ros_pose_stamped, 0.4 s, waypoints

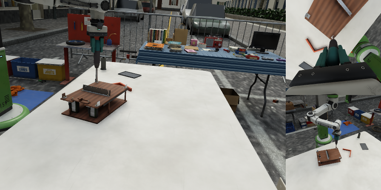R 671 -128 1021, -1 0 -100, -80 -60 1, 33. Base. Camera 1051 -1331 1266, -9 93 -36, 99 13 7
pose: {position: {x: 0.6714, y: -0.1275, z: 1.0215}, orientation: {x: 0.894, y: -0.448, z: -0.003, w: 0.004}}
gripper: {position: 0.0330}
base: {forward: 0.0000, left: 0.0000, turn_left: 0.000}

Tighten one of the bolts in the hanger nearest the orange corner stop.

pose: {position: {x: 0.6713, y: -0.1289, z: 1.0196}, orientation: {x: 0.894, y: -0.448, z: -0.004, w: -0.003}}
gripper: {position: 0.0000}
